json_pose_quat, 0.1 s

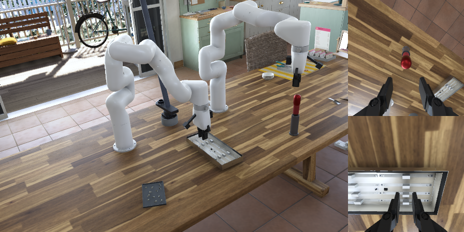R 342 -11 78, 1 1 -100, -100 7 -1, 24. L 551 422 304, 0 0 -100, 52 -86 0, 52. Camera 1476 -857 920, -76 46 -46, 55 83 -8
{"right": {"position": [0.342, -0.011, 0.078], "rotation": [0.007, -0.683, 0.730, 0.001], "gripper": 0.024}, "left": {"position": [0.551, 0.422, 0.304], "rotation": [0.001, 0.963, 0.268, 0.001], "gripper": 0.052}}

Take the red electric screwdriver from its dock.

{"right": {"position": [0.343, -0.011, 0.078], "rotation": [0.006, -0.684, 0.729, 0.001]}}
